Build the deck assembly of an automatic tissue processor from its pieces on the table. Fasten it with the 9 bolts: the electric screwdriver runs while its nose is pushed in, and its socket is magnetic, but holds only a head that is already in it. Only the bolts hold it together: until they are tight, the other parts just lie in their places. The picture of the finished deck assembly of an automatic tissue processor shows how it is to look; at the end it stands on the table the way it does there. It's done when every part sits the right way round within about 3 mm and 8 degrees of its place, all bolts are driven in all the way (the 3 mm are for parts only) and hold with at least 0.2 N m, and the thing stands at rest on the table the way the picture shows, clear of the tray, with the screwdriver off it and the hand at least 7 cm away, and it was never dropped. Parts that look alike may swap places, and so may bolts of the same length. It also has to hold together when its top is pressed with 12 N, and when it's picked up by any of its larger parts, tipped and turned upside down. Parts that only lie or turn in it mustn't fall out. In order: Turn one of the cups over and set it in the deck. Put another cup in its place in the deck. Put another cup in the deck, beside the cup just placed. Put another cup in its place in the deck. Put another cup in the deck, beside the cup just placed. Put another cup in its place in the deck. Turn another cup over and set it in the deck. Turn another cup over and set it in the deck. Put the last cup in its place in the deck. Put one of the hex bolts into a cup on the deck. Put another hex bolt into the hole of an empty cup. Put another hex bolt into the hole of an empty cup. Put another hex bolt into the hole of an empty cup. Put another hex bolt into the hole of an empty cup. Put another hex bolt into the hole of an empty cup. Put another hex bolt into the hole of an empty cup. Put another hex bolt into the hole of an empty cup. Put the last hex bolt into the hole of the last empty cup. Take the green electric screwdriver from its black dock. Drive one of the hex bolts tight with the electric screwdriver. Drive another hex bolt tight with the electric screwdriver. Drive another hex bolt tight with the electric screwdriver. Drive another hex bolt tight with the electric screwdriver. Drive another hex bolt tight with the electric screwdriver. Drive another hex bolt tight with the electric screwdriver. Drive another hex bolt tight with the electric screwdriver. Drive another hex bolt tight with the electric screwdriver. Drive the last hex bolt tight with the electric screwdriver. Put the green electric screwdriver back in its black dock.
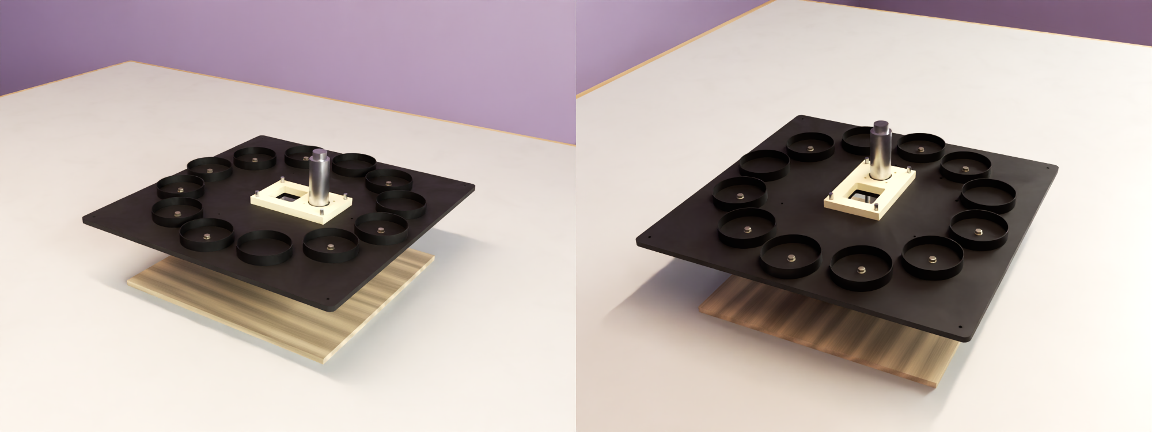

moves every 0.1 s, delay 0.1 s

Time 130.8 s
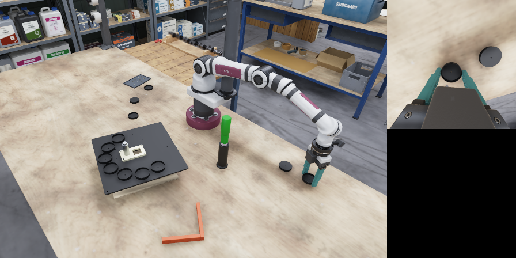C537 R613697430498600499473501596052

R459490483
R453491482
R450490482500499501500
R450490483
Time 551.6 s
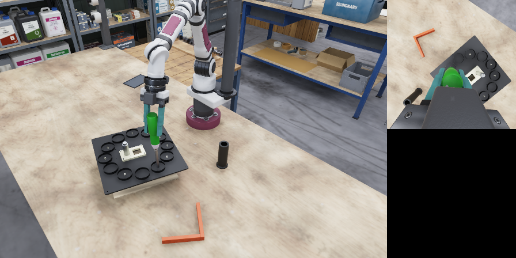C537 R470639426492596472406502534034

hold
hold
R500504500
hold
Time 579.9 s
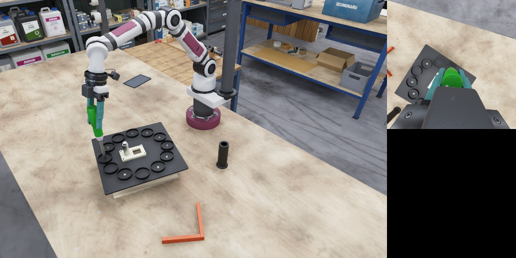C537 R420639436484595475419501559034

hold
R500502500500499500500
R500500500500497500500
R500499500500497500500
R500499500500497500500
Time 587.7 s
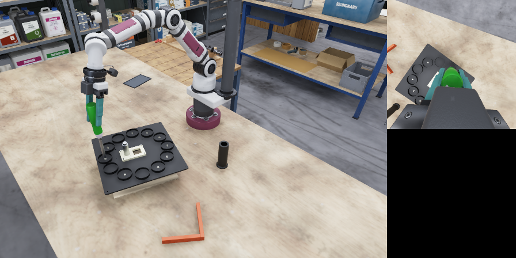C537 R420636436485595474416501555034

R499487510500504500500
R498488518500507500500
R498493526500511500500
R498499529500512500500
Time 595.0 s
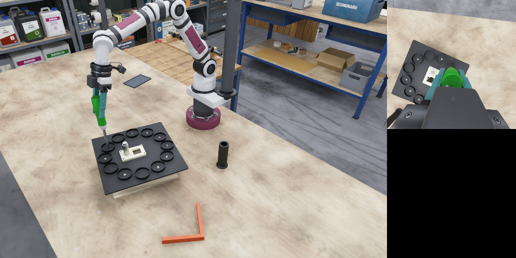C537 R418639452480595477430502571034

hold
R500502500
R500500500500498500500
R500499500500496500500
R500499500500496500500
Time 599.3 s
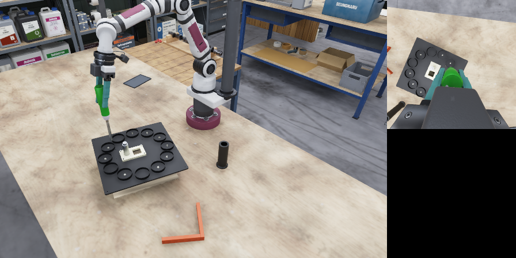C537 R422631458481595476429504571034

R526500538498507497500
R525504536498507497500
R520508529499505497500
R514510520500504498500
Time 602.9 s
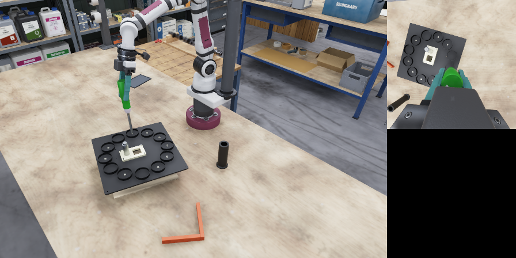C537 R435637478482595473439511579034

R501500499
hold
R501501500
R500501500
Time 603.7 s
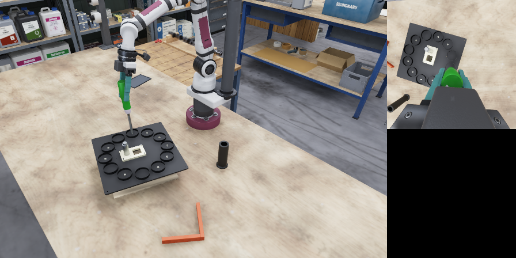C537 R436638477482595473439511579034

R505502493504500503500
R504501494504500503500
R503503496503500502500
R501505498
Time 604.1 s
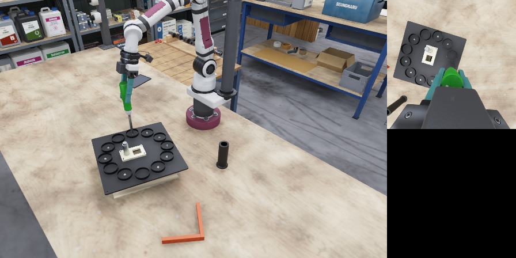C537 R438638475478595479439503579034

hold
hold
hold
R500504500
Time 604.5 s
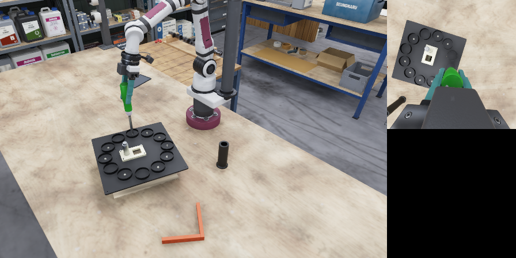C537 R438638474477595480439502579034

hold
hold
hold
R500504500
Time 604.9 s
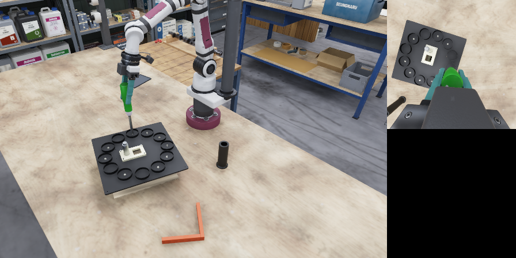C537 R438638474477595480439502579034

hold
hold
hold
R500504500
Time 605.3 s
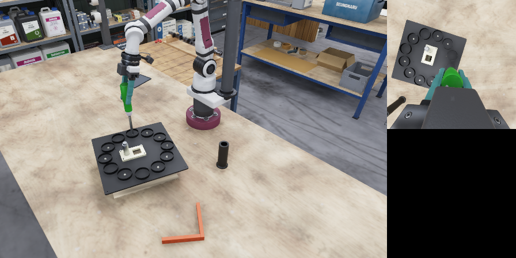C537 R438639474477595480439502579034

hold
hold
hold
R500504500
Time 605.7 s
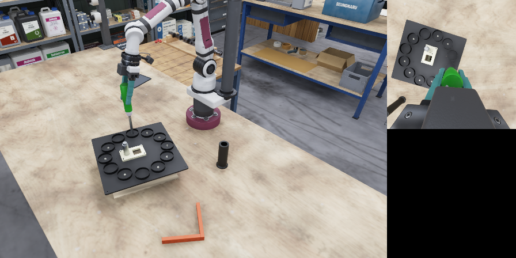C537 R438639474477595480439502579034

hold
R500504500
hold
hold
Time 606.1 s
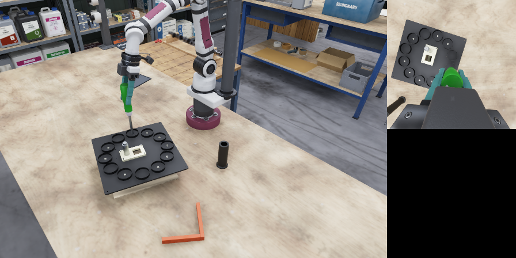C537 R438639474477595480439502579034

hold
hold
hold
hold
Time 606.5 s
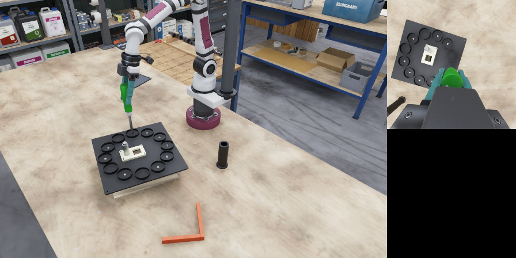C537 R438639474477595480439502579034

hold
hold
hold
R500504500500500500500
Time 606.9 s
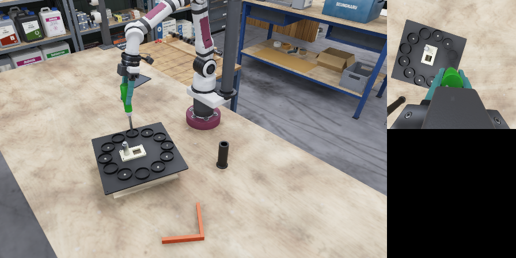C537 R438639474477595480439502579034

R500502500500499500500
R500500500500498500500
R500499500500497500500
R500499500500497500500
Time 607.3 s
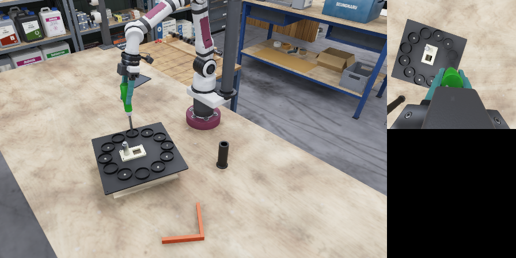C537 R438638474478595480437502578034

R500499500500497500500
R500499500
R500497500
R500496500
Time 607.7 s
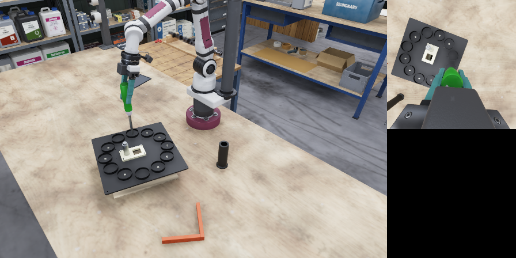C537 R438638474478595479435502576034

R500496500
R500497500
R500497500
hold
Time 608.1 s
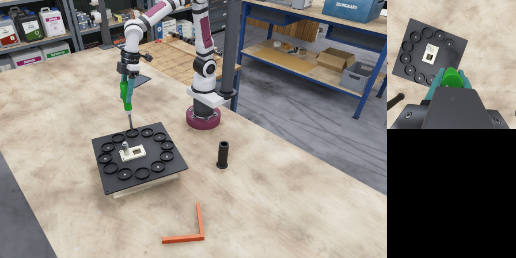C537 R438637474478595479435502576034

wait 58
R500498500
R501495500
R503491500
R508488501500502500500
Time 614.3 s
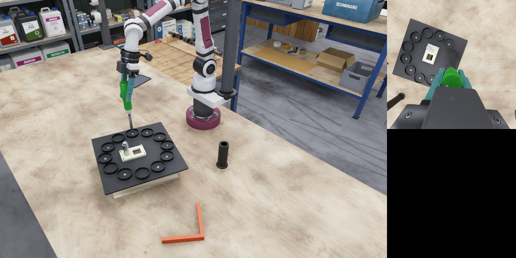C537 R438636474479595479435502576034

R520487501500504500500
R529491502500504500500
R531501502500504499500
R525508501500504499500
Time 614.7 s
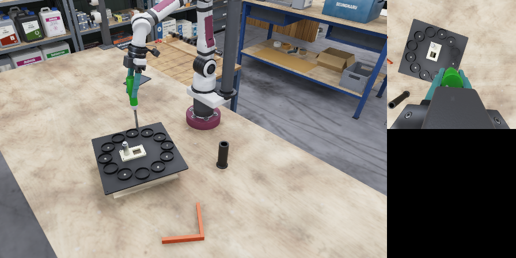C537 R446631475477595480438501579034

R515509501
R506506501
R502502500
hold
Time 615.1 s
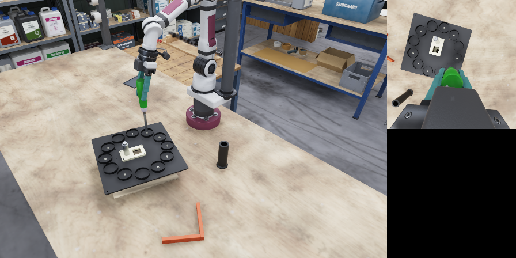C537 R453635475477595481441502581034

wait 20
R500500500
R500501500
R500501499
R500502499
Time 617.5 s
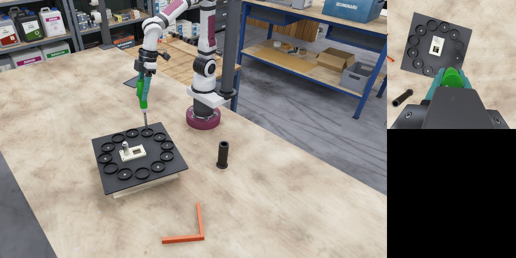C537 R453635475477595481441502581034

R500503500
R500503500
R500502500
hold
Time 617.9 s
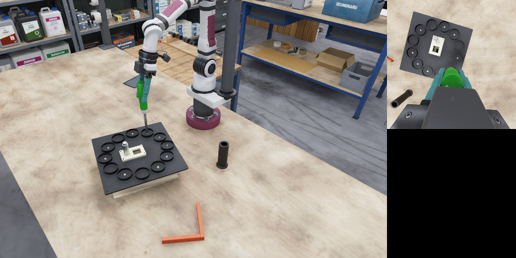C537 R453637475477595481441502581034

hold
R501500500
hold
R500501500
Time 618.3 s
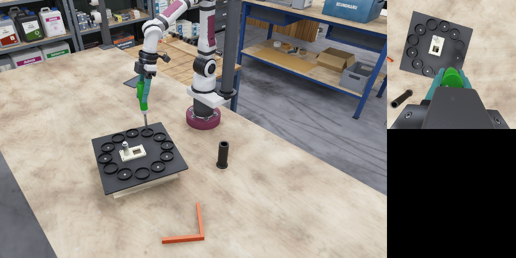C537 R453637475477595481441502581034

R500502500
R500503500
R500504500
R500505500
hold
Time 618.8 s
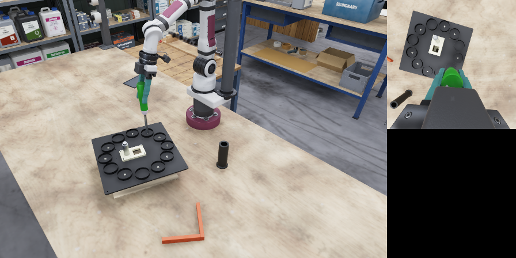C537 R453638475477595481441502581034

hold
R500504500
hold
hold
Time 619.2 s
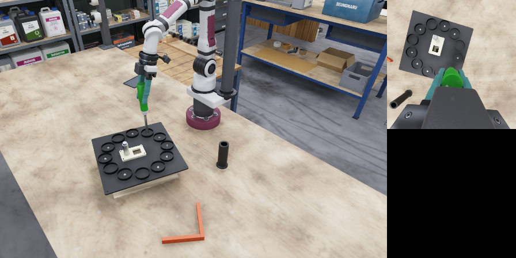C537 R453638475477595481441502581034

hold
hold
hold
R500504500
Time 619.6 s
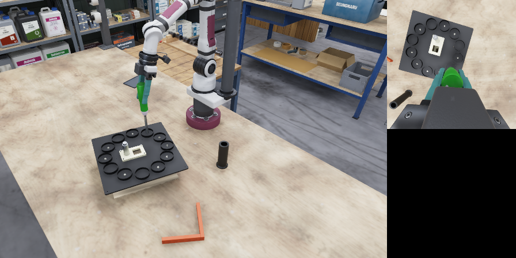C537 R453638475477596481441502581034

hold
hold
hold
R500504500
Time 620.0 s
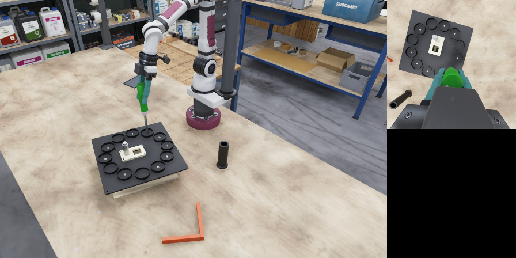C537 R453639475477596481441502581034

hold
hold
hold
R500504500
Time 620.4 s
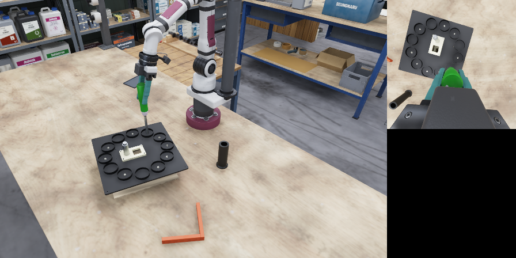C537 R453639475477596481441502581034

hold
hold
hold
hold
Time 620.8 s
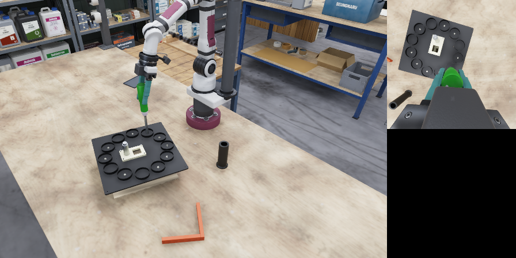C537 R453639475477596481441502581034

hold
hold
hold
hold
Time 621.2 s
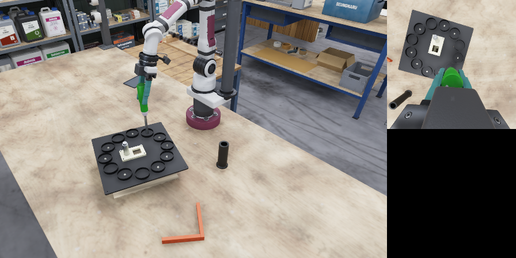C537 R453639475477596481441502581034

hold
hold
hold
hold
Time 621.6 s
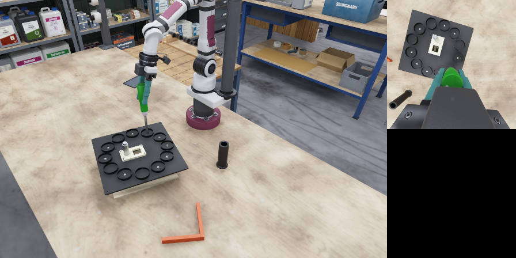C537 R453639475477596481441502581034

R500501500499499500500
R500499500499497500500
R500499500500497500500
R500499500500497500500
R500499500
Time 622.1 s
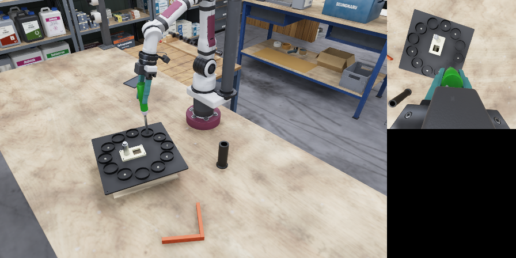C537 R453638475478596481439502579034

R500498500
R500497500
R500496500
R500495500
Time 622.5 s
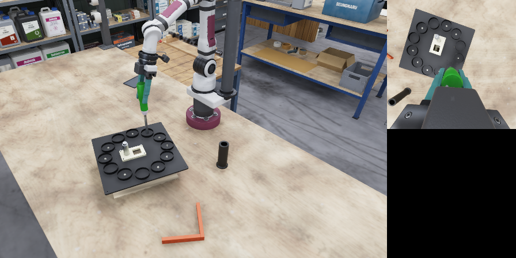C537 R453638475478596480437502578034

hold
R500498500
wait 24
R500498500
R500495500
